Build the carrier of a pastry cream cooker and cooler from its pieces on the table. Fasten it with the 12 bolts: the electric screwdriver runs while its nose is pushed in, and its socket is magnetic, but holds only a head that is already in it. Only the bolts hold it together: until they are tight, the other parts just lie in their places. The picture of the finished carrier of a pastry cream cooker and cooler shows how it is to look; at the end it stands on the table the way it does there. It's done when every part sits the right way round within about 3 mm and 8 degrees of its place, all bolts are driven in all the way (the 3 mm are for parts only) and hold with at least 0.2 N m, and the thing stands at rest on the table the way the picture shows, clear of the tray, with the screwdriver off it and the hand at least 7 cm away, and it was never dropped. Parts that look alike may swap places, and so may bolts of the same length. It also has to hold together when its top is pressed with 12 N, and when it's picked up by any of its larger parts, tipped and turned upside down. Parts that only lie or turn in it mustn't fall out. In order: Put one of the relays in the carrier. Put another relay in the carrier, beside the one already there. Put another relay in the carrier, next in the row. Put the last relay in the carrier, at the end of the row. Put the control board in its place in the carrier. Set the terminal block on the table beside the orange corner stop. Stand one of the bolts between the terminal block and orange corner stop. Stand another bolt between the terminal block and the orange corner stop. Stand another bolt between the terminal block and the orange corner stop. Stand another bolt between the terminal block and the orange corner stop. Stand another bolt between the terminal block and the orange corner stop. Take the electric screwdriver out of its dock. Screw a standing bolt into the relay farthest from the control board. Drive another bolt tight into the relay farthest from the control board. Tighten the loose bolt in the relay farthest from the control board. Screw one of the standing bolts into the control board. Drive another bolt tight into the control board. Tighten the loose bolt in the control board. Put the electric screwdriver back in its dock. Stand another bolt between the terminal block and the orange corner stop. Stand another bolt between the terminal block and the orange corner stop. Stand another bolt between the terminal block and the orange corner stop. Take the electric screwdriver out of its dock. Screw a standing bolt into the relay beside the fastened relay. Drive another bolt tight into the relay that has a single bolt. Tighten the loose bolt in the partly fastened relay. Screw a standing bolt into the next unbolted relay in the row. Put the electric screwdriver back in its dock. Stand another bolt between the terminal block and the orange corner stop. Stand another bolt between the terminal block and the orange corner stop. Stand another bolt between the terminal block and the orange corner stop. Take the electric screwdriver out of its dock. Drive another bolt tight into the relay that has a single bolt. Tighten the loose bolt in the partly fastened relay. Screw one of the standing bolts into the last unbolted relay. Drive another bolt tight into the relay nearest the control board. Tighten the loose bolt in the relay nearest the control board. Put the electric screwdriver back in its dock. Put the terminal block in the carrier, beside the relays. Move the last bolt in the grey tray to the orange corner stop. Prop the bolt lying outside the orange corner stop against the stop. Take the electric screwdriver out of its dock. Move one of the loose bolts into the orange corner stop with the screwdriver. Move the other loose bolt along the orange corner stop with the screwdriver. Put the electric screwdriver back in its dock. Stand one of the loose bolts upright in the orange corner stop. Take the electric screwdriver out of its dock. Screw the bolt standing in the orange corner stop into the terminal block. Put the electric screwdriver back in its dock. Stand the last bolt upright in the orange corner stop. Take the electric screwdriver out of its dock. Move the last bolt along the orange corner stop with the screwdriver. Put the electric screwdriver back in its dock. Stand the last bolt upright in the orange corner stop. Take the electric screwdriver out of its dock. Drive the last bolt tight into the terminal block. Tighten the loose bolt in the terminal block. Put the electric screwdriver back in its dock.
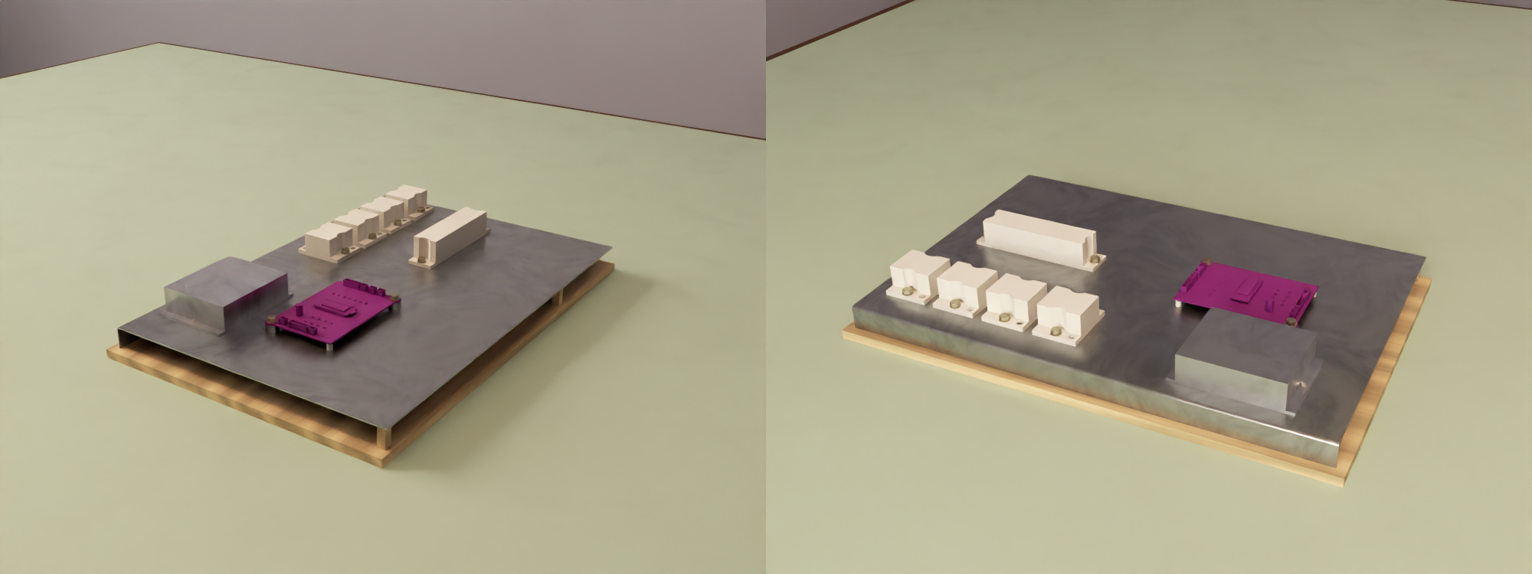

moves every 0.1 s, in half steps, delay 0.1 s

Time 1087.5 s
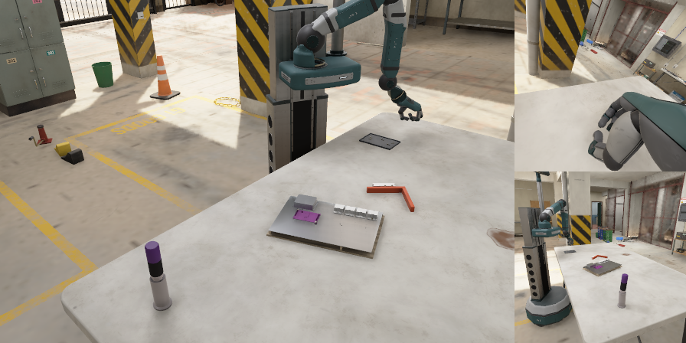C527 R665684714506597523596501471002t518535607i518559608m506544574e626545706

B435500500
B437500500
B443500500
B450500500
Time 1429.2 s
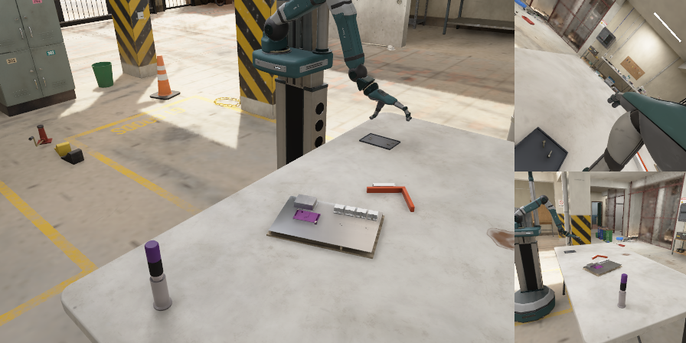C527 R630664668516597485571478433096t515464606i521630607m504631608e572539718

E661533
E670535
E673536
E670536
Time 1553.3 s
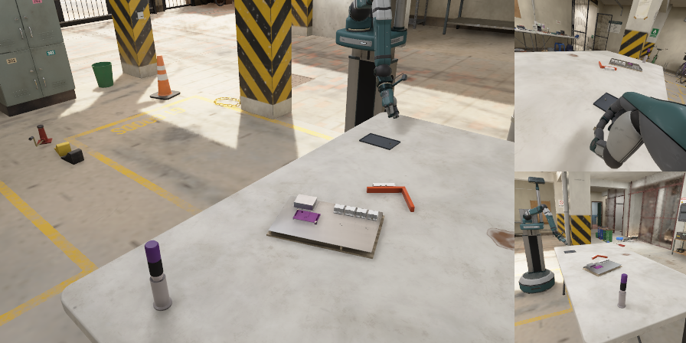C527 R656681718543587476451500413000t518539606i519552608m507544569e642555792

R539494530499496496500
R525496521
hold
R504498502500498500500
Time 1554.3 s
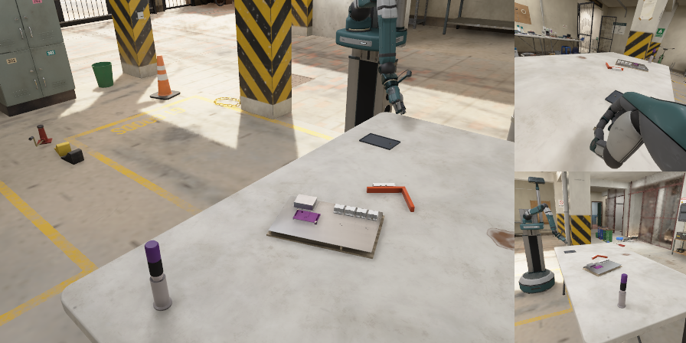C527 R663680724546586476454500411000t518539606i519552608m507544569e645554793

R503500500 B507500502
R503502500 B513500504
R504502499 B519500506
R508500501500498500500 B524500508
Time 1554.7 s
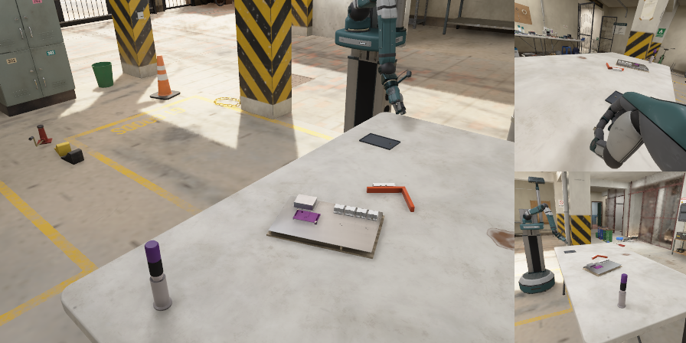C527 R662680722546586477455500411000t518539606i519552608m507544569e644554791

R508500501 B530500509
R508500501500498500500 B535500511
R508500501 B541500513
R508500501 B545501515
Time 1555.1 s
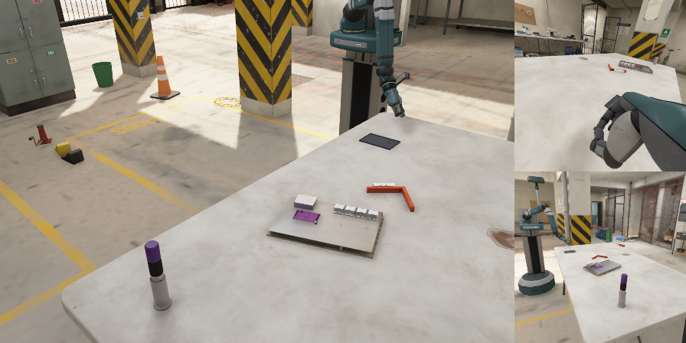C527 R658680713547585479459500409000t518539606i519552608m507544569e636554779

R508500501500498500500 B549501516
R507500502 B554501516
B558501517
R503500500 B562501519
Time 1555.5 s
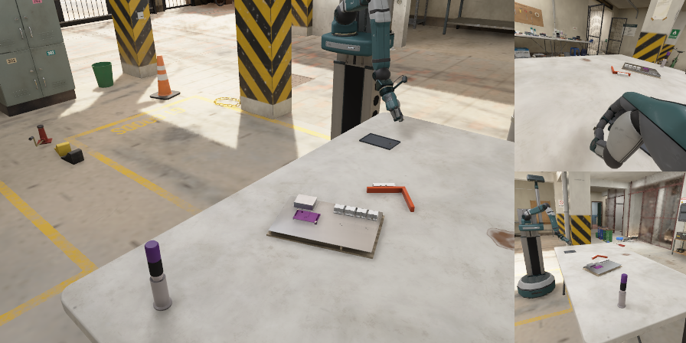C527 R653680701548586481464500407000t518539606i519552608m507544569e628554768

R506500501 B564501519
R506500501500498500500 B567501521
R506500501 B569501522
R504500502 B571502522
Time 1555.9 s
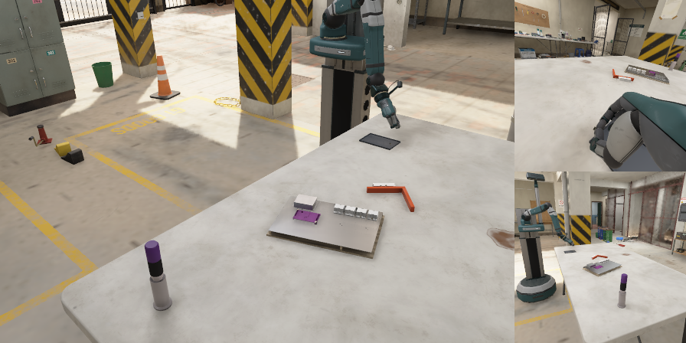C527 R644680680550585485471500404000t518539606i519552608m507544569e612554742

R504500502 B572502523
R503500501 B573502521
R499500498 B573501521
B574502522
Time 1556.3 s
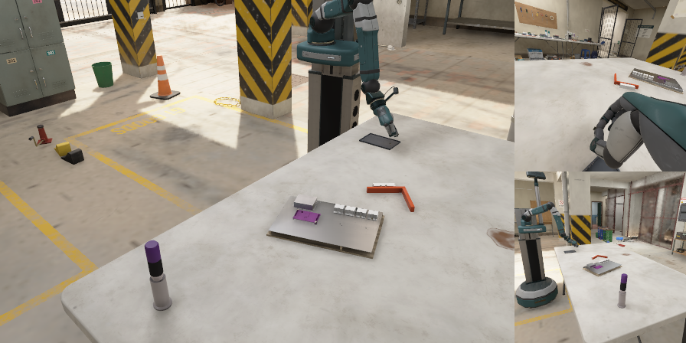C527 R637680661551585488477500403000t518539606i519552608m507544569e603554724

R501500502 B574502524
B572502521
R498500501 B570501520
R497500499 B568501520
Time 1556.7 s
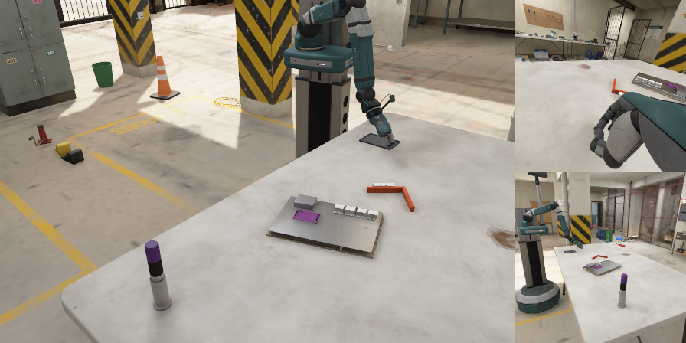C527 R629680639551585492484500401000t518539606i519552608m507544569e591554699

B566501521
B564501521
B561501519
R497498497 B557501518
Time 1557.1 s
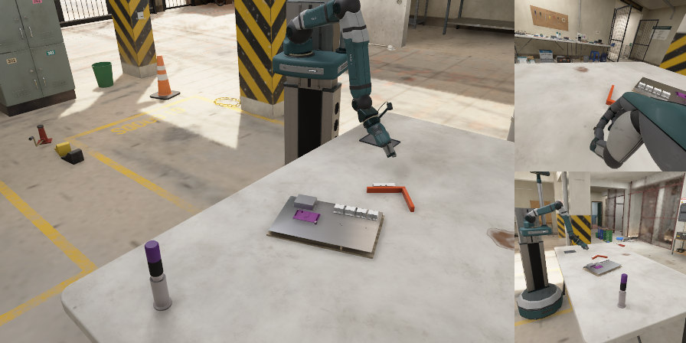C527 R622680615552585495491500400000t518539606i519552608m507544569e579554670

R495498498500502500500 B552501516
R495500498 B548501515
R492500496 B543501513
R492500496500502500500 B539501511
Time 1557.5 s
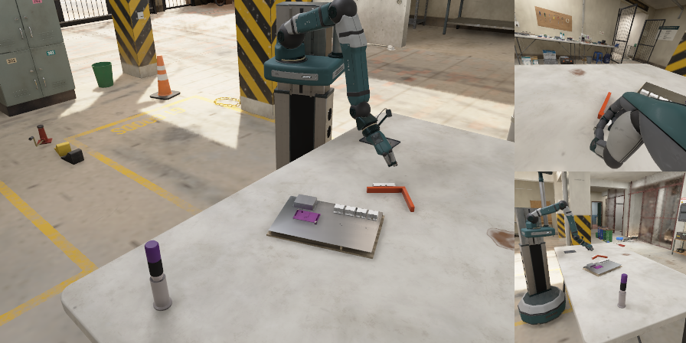C527 R618680598552585498495500400000t518539606i519552608m507544569e573554652

R493498496 B534501509
R493498496 B528500508
R493500496500502500500 B522500506
R493500498 B517500505
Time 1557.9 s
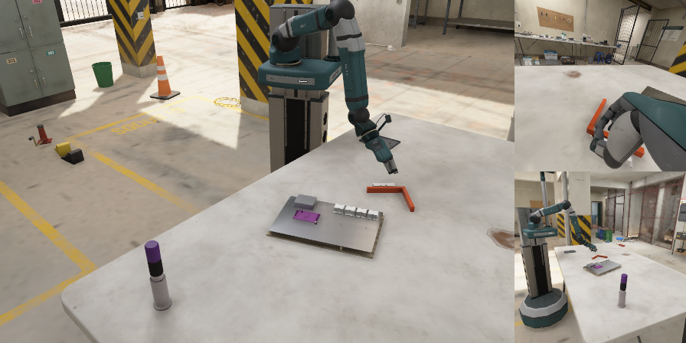C527 R615680586552585498497500400000t518539606i519552608m507544569e569554641

R495500497 B511500504
R495498497 B505500502
R494498500500502500500
R494498500
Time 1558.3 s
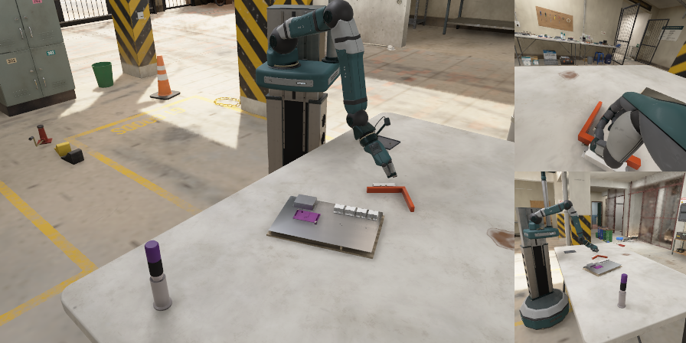C527 R613680583552585498496500400000t518539606i519552608m507544569e567554638

hold
hold
R499500498
hold
R498500501
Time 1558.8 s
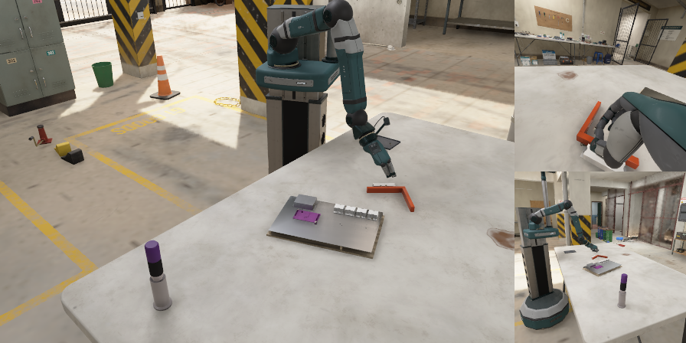C527 R613680582552585498496500400000t518539606i519552608m507544569e567554638

R498500501
hold
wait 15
R498508501
R494524500500502500500
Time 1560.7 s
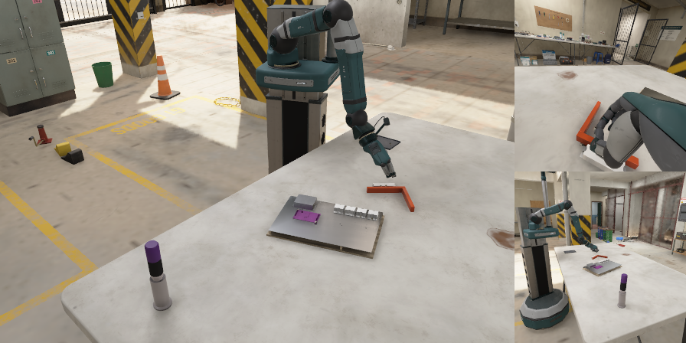C527 R613680582552585498496500400000t518539606i519552608m507544569e567554638

R491536498
R491538498
R492534500
R494526502
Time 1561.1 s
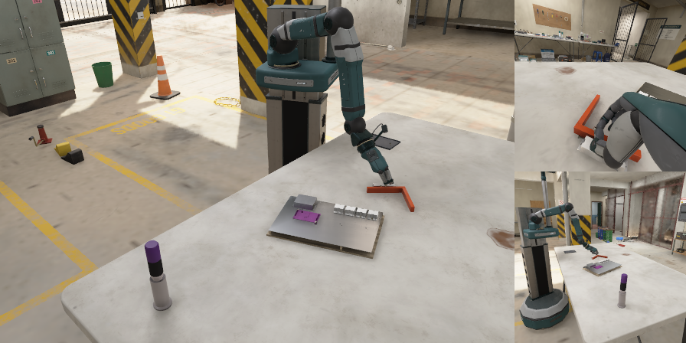C527 R611688582552586498495500400000t518539606i519552608m507544569e568561635

R498516501
hold
R498502501
hold
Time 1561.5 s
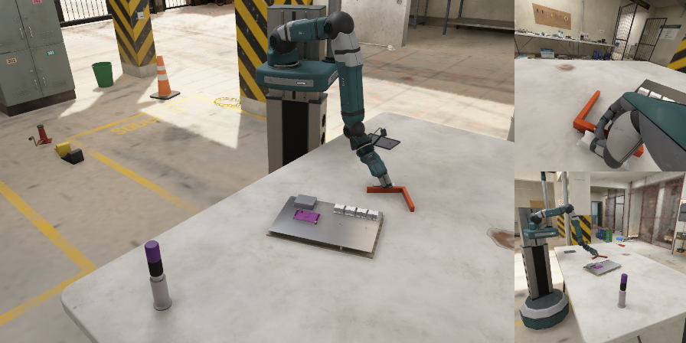C527 R611690582552586497495500400000t518539606i519552608m507544569e568563634

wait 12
R502500499
R502504499
R502504501
hold
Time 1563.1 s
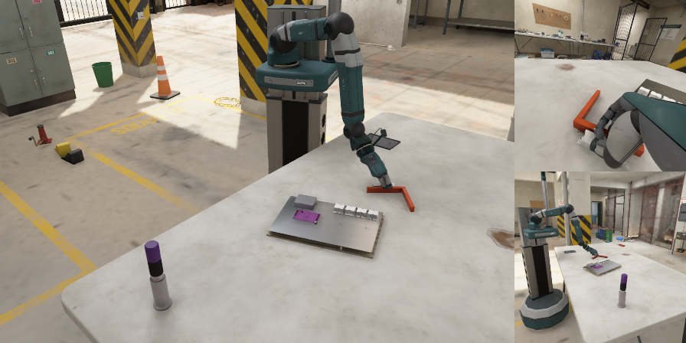C527 R611691582552586498495500400000t518539606i519552608m507544569e568563634

R500500500
hold
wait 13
Rt500502499i500499500
Rt500501500
